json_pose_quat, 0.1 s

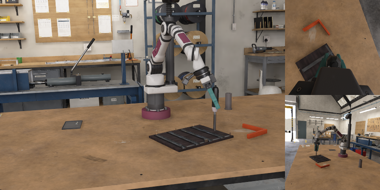R 497 160 160, 12 39 -91, 95 -30 -1, 27. Camera 1698 -378 447, -97 17 -18, 18 98 -3
{"arm": {"position": [0.497, 0.160, 0.160], "rotation": [0.127, -0.790, -0.576, -0.169], "gripper": 0.027}}

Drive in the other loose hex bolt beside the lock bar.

{"arm": {"position": [0.511, 0.123, 0.174], "rotation": [0.107, -0.834, -0.514, -0.171], "gripper": 0.000}}
